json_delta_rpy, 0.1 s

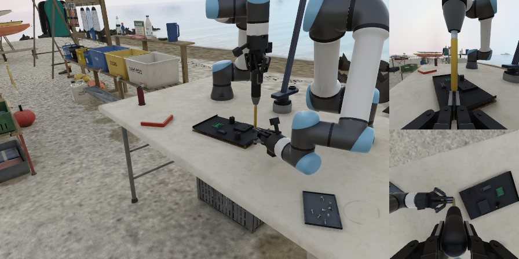R 449 197 316, 0 1 -100, -26 -97 -1, 36. L 456 219 96, -25 -97 -1, -97 25 0, 3. Camera 1263 898 590, -54 -73 -41, -79 61 -6

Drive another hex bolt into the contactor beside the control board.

{"right": {"grip": 0.24}, "left": {"grip": 0.04}}
